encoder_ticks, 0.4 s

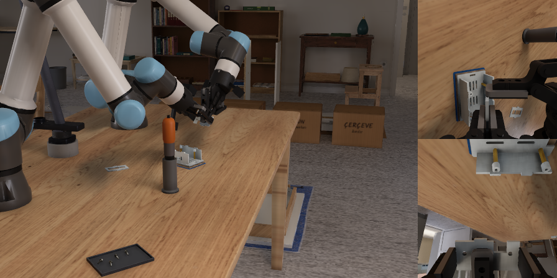R joints 23 20 131 194 58 151, 470 33 146, 33 71 -62, -90 43 0, 64. L joints 11 14 110 113 53 -17, 484 52 147, -26 -55 -79, -34 -72 61, 2. Camera 910 -1527 524, -25 93 -27, 97 26 0
2304,2270,3533,4253,2712,3765,64,2178,2206,3302,3339,2654,1853,2

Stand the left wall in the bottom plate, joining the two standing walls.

2304,2271,3530,4243,2707,3761,85,2179,2206,3302,3338,2654,1851,0
